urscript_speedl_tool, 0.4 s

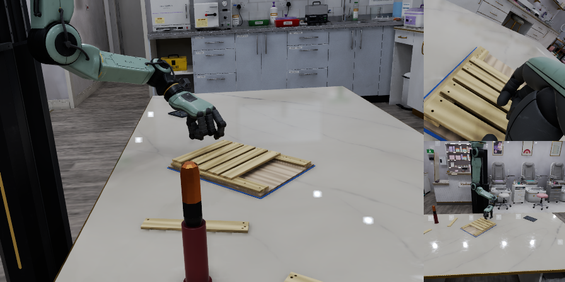R -28 398 1197, 21 97 -7, 72 -20 -66, 29, tips 22 22 129, 22 90 130, 8 52 89, -13 48 79. Base. Camera 445, -2 32 95, 100 5 0

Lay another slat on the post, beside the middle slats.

speedl(in_tool([-0.041, -0.005, 0.019, 0.06, -0.14, 0.00]), a=5)
rq_move(189)
set_thumb([0.000, 0.000, 0.000])
set_index([0.000, 0.000, 0.000])
set_middle([0.000, 0.000, 0.000])
set_ring([0.000, 0.000, 0.000])
set_base([0.000, 0.000, 0.000])
